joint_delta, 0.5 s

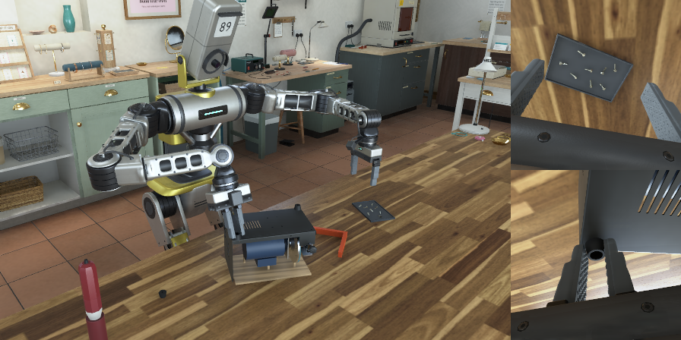R joints 76 50 -78 115 -117 88 -110, 467 -198 924, 34 -3 -94, 13 99 1, 18. L joints 72 68 -71 93 -97 92 -83, 445 397 911, 0 0 -100, -96 29 0, 100. Torso joints 392. Base. Camera 1279 -859 1531, -69 62 -38, 67 75 0

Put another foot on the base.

R505500503503506506501512 L495502500492503492485460
